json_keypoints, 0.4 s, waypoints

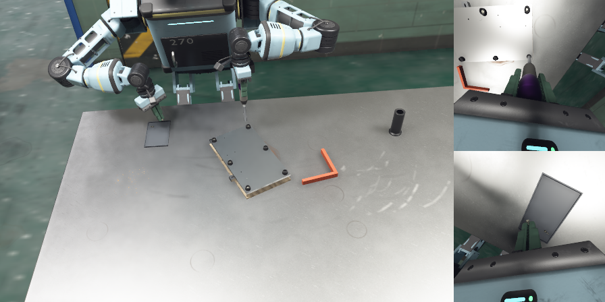R 318 -160 67, 5 22 -97, 60 -79 -14, 2. L 381 178 222, 0 0 -100, -99 -17 0, 34. Base. Camera 1749 168 1287, -70 -4 -71, 2 100 -8
{"right": {"points": [311.3, -186.0, 184.1, 311.1, -151.0, 68.8, 324.5, -168.6, 65.6]}, "left": {"points": [381.1, 177.6, 341.6, 354.2, 173.5, 221.7, 407.6, 182.5, 221.6]}, "base": [0.0, 0.0, 0.000]}

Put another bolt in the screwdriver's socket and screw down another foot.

{"right": {"points": [358.7, -219.3, 178.8, 363.8, -136.7, 90.9, 384.3, -149.5, 83.8]}, "left": {"points": [404.2, 112.4, 367.8, 394.7, 110.4, 247.8, 414.7, 113.6, 247.8]}, "base": [0.0, -0.1, 0.000]}
